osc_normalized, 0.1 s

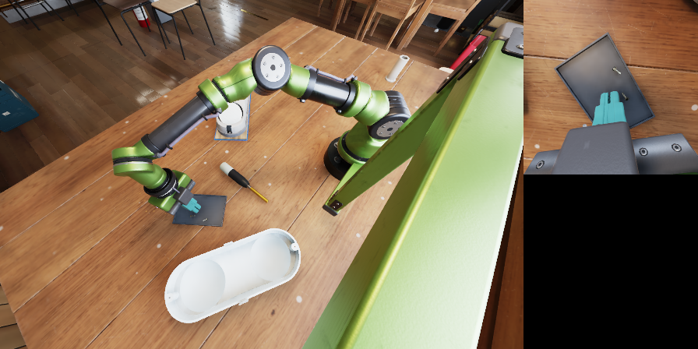R 275 458 33, -22 -6 -97, -27 96 0, 2. Camera 21 451 527, 30 -36 -88, -77 -64 0

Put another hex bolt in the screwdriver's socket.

[-0.050, -0.044, 0.049, -0.001, -0.020, -0.010, 1.00]
